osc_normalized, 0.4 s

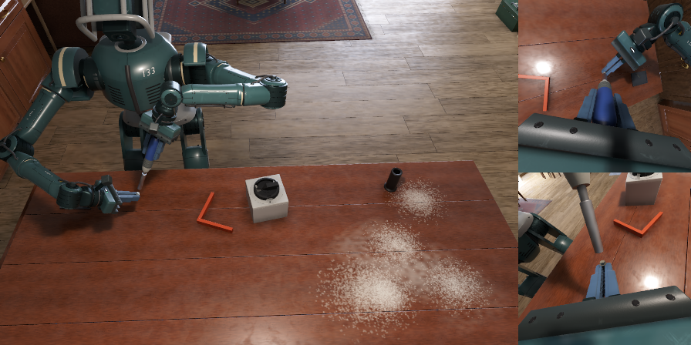R 411 -13 124, -41 67 -62, 86 52 0, 4. L 362 71 280, 25 -43 -87, -48 -83 28, 29. Base. Camera 1167 368 1121, -64 3 -77, 6 100 -1

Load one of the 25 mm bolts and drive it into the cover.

[-0.006, 0.020, 0.030, -0.003, 0.006, 0.002, 1.00, 0.000, 0.000, 0.000, 0.000, 0.000, 0.000, 0.99, 0.000, 0.000, 0.000]
